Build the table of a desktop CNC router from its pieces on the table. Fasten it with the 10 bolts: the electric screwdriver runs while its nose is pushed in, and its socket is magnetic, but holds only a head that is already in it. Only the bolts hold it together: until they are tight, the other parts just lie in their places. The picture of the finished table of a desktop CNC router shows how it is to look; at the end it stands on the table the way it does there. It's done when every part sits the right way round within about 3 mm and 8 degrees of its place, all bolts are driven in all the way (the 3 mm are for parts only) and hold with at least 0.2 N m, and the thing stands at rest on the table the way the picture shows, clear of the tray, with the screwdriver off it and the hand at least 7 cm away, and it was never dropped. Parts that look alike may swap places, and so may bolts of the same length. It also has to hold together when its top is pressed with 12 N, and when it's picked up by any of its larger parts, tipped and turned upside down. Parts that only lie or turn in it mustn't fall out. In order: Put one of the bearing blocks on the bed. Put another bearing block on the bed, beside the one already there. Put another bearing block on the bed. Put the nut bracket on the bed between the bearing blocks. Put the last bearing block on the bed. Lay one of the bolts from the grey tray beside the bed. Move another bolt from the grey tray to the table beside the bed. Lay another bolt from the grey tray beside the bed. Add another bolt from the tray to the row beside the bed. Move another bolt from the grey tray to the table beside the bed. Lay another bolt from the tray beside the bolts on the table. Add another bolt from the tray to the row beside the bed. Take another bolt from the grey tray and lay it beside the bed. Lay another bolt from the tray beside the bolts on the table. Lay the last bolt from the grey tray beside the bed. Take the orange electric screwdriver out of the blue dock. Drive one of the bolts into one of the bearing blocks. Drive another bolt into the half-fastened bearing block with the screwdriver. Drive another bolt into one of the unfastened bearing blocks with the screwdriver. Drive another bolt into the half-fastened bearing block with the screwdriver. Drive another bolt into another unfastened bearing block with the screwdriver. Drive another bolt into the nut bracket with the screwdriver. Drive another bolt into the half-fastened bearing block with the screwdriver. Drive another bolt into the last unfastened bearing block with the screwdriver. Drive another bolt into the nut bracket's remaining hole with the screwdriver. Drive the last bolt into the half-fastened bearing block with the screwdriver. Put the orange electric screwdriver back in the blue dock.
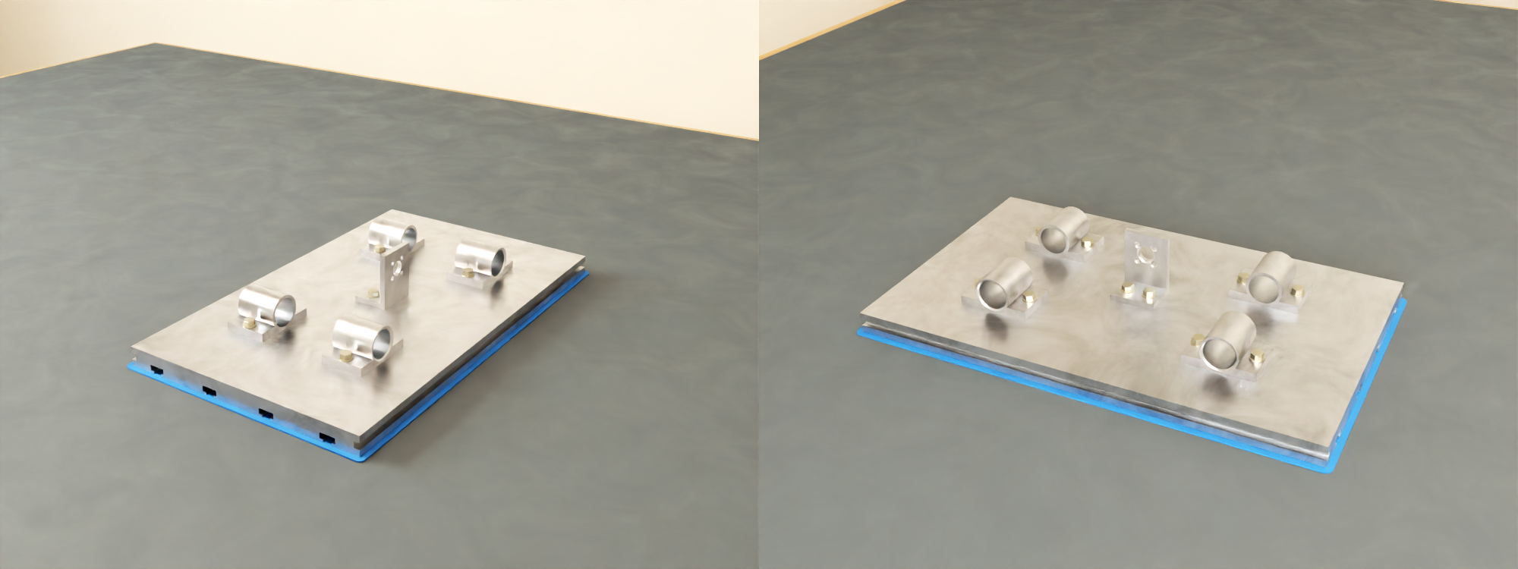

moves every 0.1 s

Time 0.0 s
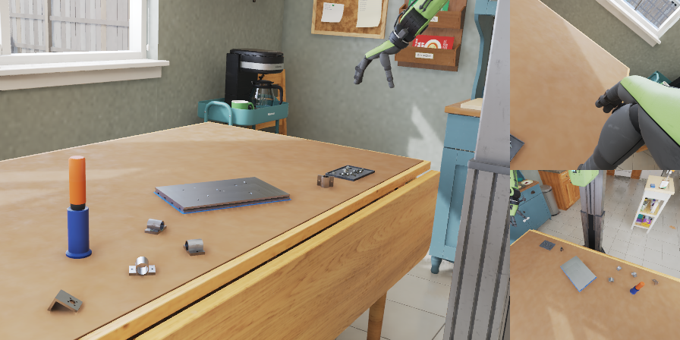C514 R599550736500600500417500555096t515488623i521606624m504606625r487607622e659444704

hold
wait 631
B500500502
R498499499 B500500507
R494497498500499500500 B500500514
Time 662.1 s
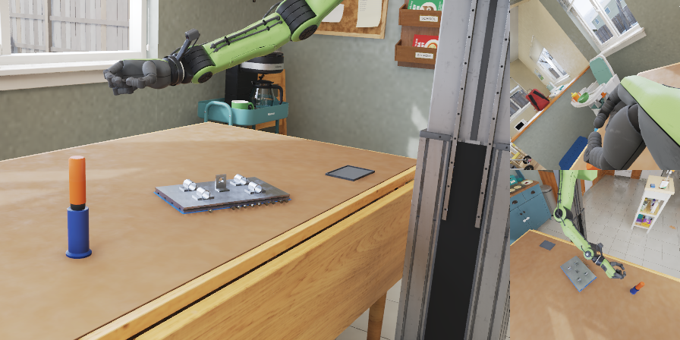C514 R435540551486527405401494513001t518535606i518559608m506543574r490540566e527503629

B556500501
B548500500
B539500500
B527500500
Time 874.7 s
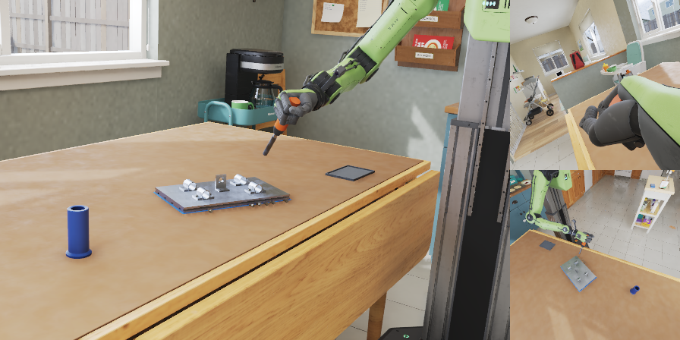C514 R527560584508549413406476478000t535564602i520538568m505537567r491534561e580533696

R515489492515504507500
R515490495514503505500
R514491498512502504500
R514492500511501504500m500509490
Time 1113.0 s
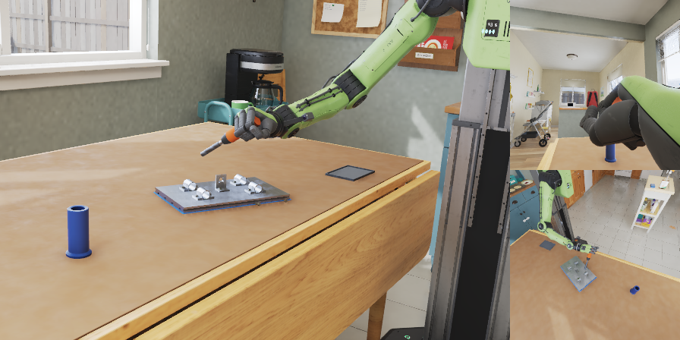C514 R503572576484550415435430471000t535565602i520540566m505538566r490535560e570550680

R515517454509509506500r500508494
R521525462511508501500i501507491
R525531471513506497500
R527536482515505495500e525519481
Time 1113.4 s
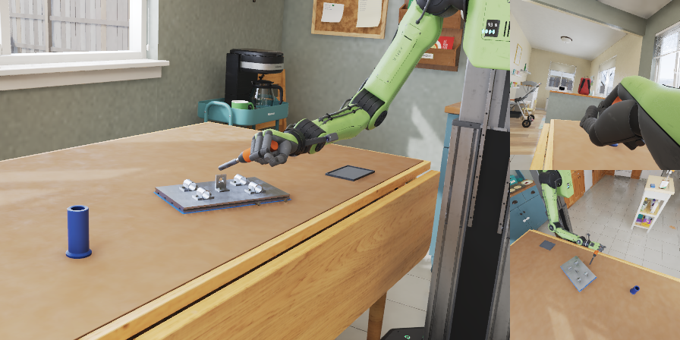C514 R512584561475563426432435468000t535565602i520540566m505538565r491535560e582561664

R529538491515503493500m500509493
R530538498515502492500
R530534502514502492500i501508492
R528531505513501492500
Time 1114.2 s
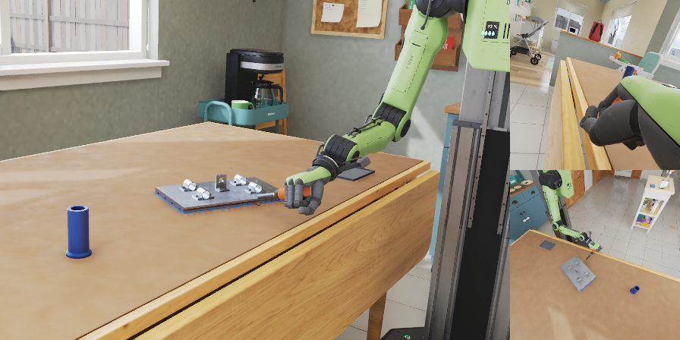C514 R532610565487587452421462453000t535565602i520540566m506538566r491535560e598568661

R513512507506500496500
R507506504504500498500
R502501501
Rr499507494
hold
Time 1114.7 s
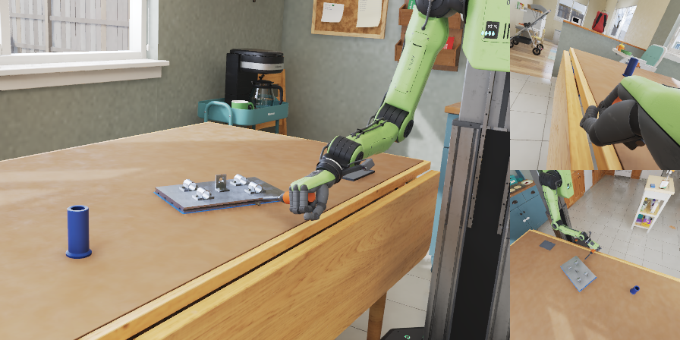C514 R535613567490590458419468450000t535565602i520540566m506538566r490535560e600569661

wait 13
Rm499509493
hold
R501499502498499502500
R503498504495497505500
R504498506494496507500
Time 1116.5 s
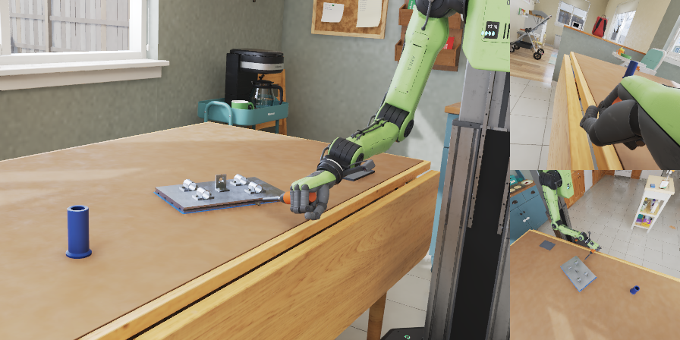C514 R536613568488588454421463450000t535565602i520540566m505538566r490535560e601569663

R503498506494496507500
R503500505494497506500
R503501504494497505500
R502502503496498504500
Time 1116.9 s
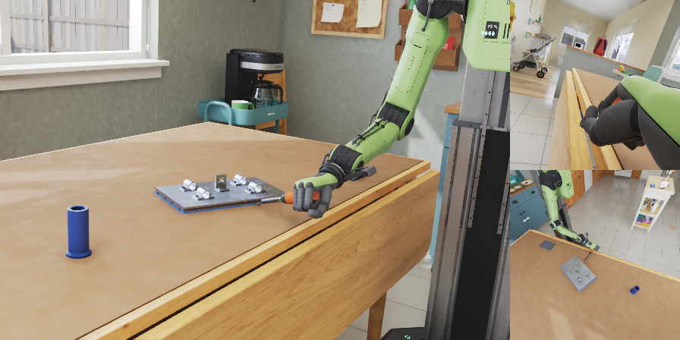C514 R537613569483582445428452451000t535565602i520540566m505538566r490535560e602568668

R501503501m500509493
R500503500
hold
R499501500
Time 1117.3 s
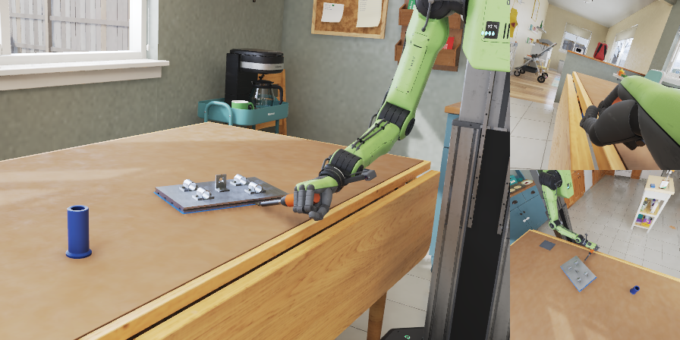C514 R537614570483580443429450451000t535565602i520540566m505538566r490535560e602568668

R499502501
R499502502
R499501502
R499500502
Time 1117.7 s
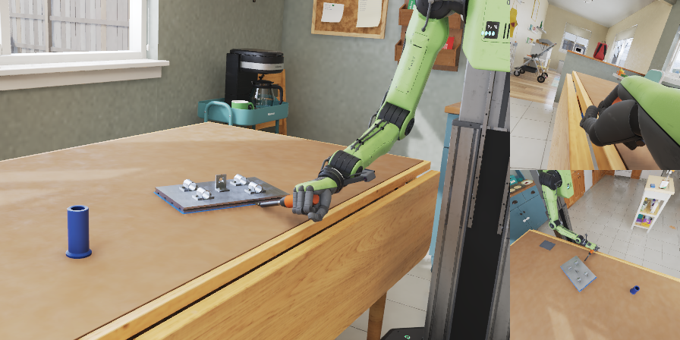C514 R537615570482580443429450451000t535565602i520540566m505538566r490535560e602568668

R500500502
Rm500508493
R500500501
hold
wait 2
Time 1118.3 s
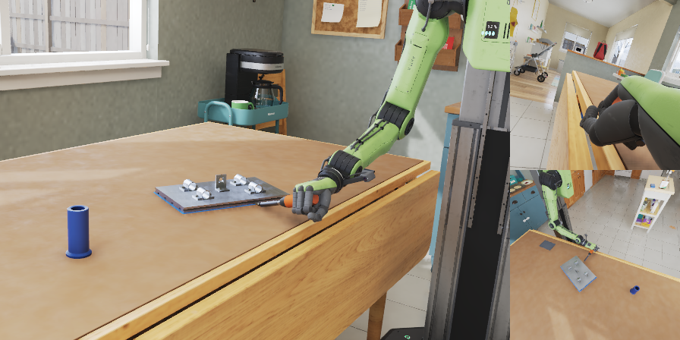C514 R537615571482581444429450451000t535565602i520540566m505538566r490535560e602568668

hold
hold
Rm500508492
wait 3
R500499499
hold
R500500500
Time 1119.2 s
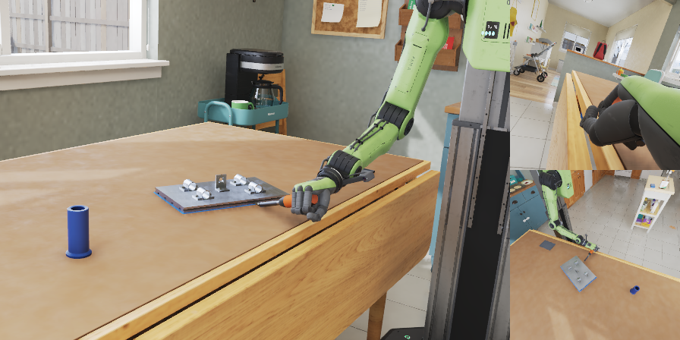C514 R536615571482581444429450451000t535565602i520540566m506538565r490535560e602568668

R500500501m500509493
hold
R500499501
hold
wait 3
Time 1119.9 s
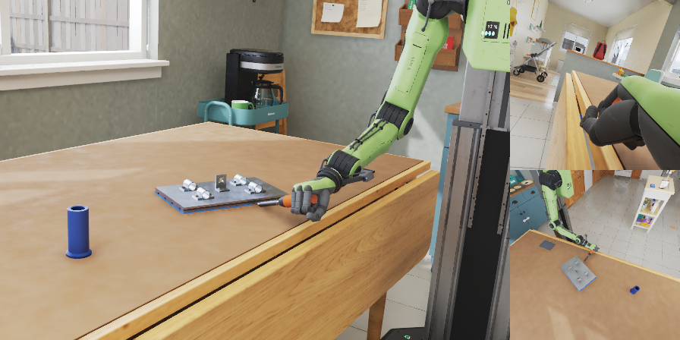C514 R536615571482581444429450451000t535565602i520540566m506538566r490535560e601568668

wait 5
R499500501
R497500504
R497499505
R498499503
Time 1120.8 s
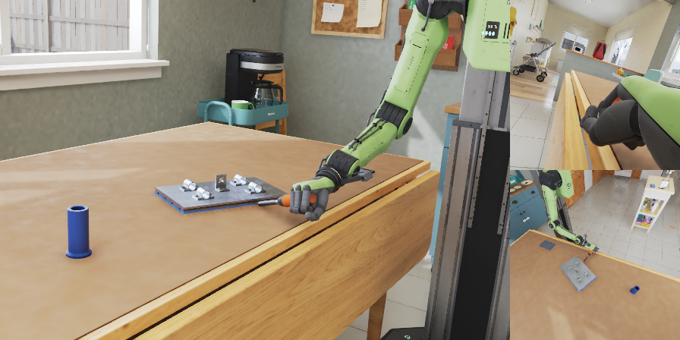C514 R535615572482581444429450451000t535565602i520540566m506538566r490535560e601568669

R498501500502502498500
R496505497506503495500
R494507496508505493500
R493508496509505492500
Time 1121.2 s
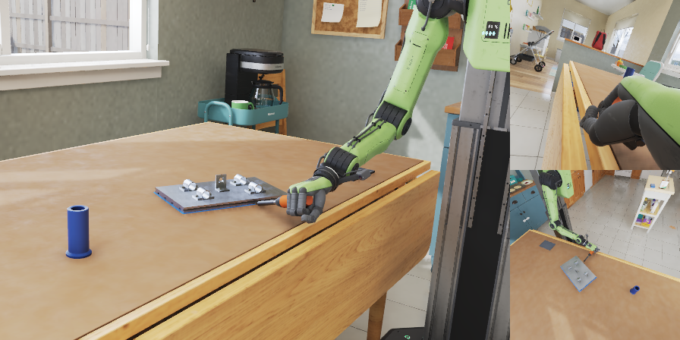C514 R533617571484586451424458450000t535565602i520540566m506538566r490535560e599568666

R496506498507504494500
R500503500
R504499503498499501500
R508496505494497505500
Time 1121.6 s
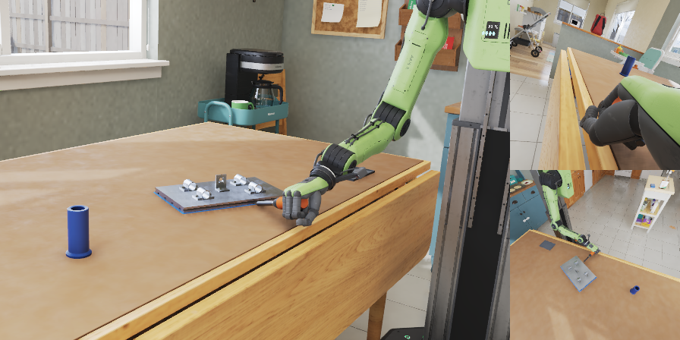C514 R532618570487589456421463450000t535565602i520540566m506538566r490535560e598568663

R510494506491495507500
R510494505490495507500
R509496505491496506500
R508498504494497504500
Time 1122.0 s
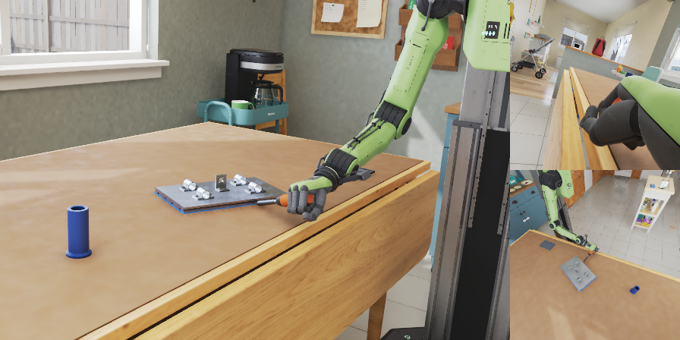C514 R534615572482581444428450451000t535565602i520540566m506538566r490535560e600568668

R506499504497498503500r498508494
R505500503m499509493
R503500502500500499500
R502500501501501498500r499508494
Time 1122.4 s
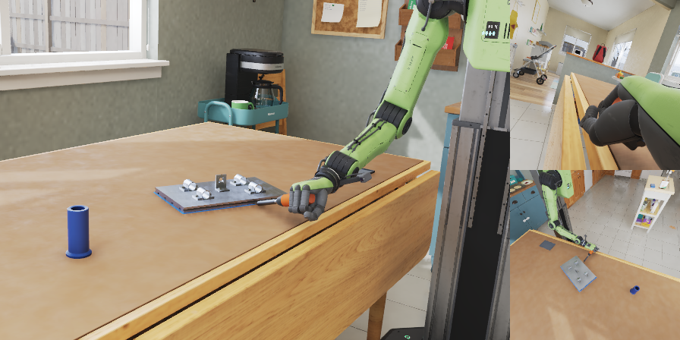C514 R534615572481580443430448451000t535565602i520540566m505538566r490535560e600568668

R503499501
R506499501500500499500
R508498500
R509497498
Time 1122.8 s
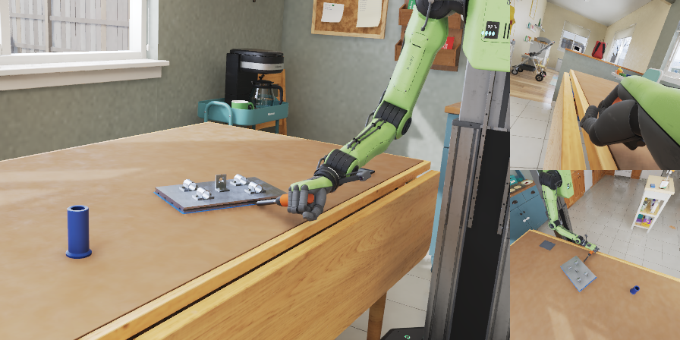C514 R534615571482581444428450451000t535565602i520540566m505539566r490535560e600568668

R510495496
R509493496500499500500
R509491497
R509490499500499500500
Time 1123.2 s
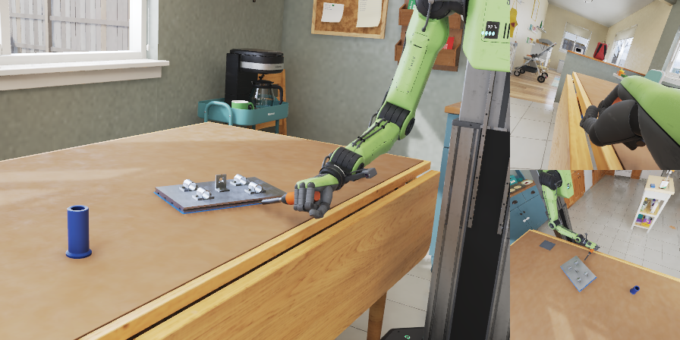C514 R538612570483581443429450451000t535565602i520540566m505539566r490535560e603568668

R508491501i501507491
R508491503r500508494
R506493502m500508492
R502496501
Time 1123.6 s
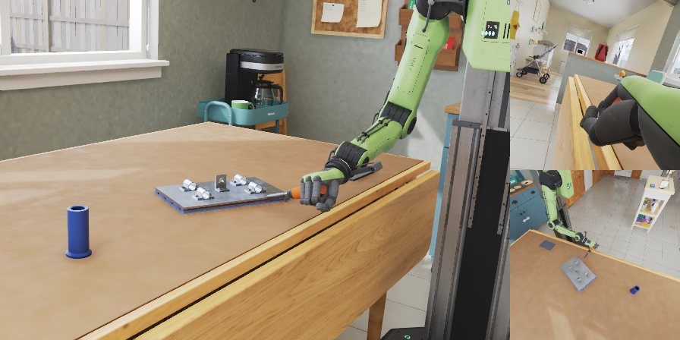C514 R541609570484580443429450450000t535565602i520540566m505538566r491535560e604568671

R500499500501500500500
hold
hold
hold
hold
Rm500509493r499508494
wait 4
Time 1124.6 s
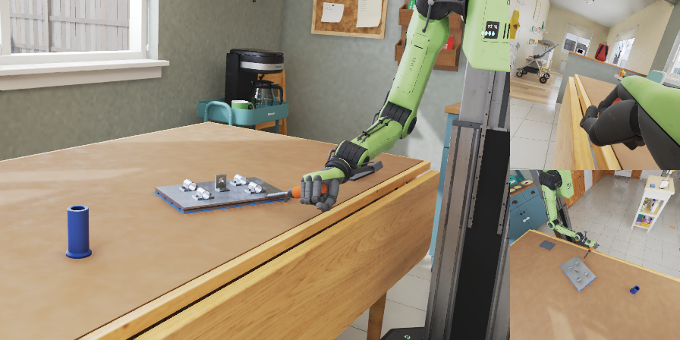C514 R541609570484581443429451450000t535565602i520540565m505538566r491535560e604568671

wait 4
Ri501508492
R501497499499500501500
R502492497496499501500
R504487496493499502500
R504484494491498502500r498508494
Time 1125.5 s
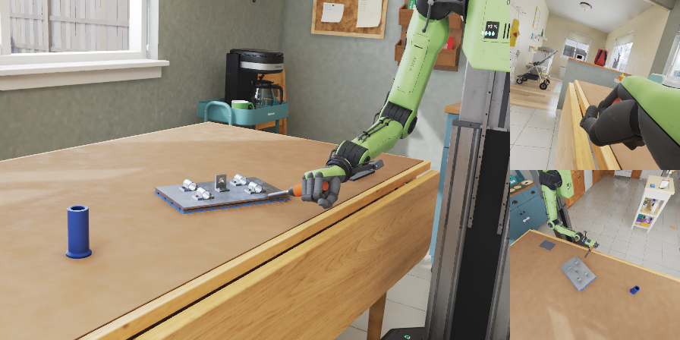C514 R542606569483577438430447453000t535565602i520540566m505538566r491535560e605568672

R505481494489498502500
R505478494487498502500
R505476496485497502500
R504474497483497502500r499508494
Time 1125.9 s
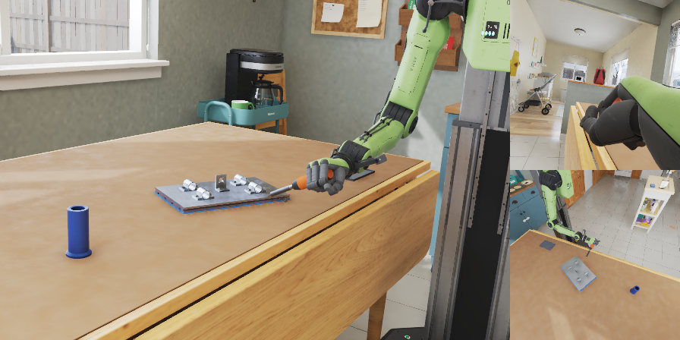C514 R544597566484563424432437462000t535565602i520540566m505538566r490535560e606568673

R502472500483496501500
R499471502483495499500
R495470504484494498500
R492471506485493497500r500508494
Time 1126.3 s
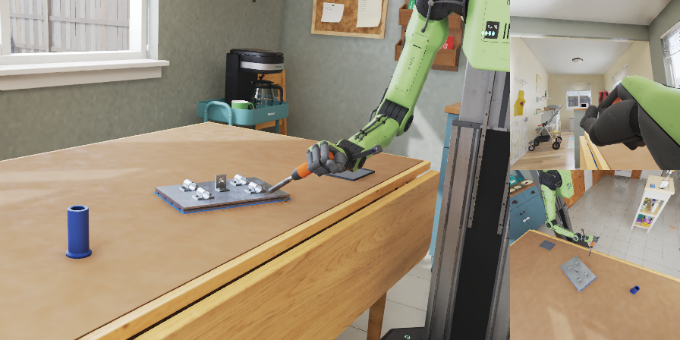C514 R544584566491541409433430474000t535565602i520540566m505538566r490535560e602567675

R485472509486492494500i500508492
R477473512488491491500
R469475514491491490500
R462478516494492488500m500507493
